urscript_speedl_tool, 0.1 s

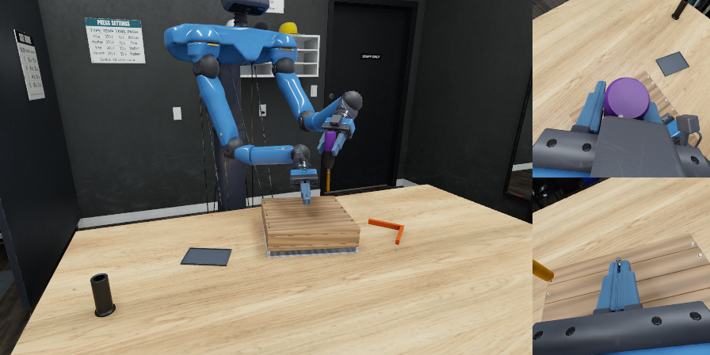R 137 395 1011, 2 52 -85, -100 4 0, 2. L 198 218 1001, -46 63 -62, -81 0 59, 41. Base. Camera 1317, 0 30 95, 100 1 0

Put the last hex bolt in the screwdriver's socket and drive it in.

speedl(in_tool([-0.016, -0.177, -0.034, 0.04, 0.78, -0.18]), a=5) # right
rq_move(246) # right
speedl(in_tool([0.000, 0.000, 0.000, 0.00, 0.00, 0.00]), a=5) # left
rq_move(171) # left
set_base([0.000, 0.000, 0.00])
